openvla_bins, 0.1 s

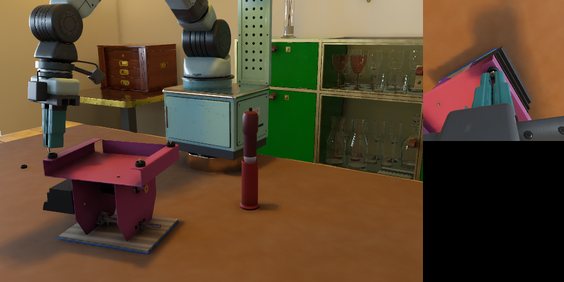R -309 0 835, -8 99 14, -78 -15 60, 6. Camera 417, -2 -97 -26

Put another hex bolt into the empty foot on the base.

129 129 128 128 128 128 0
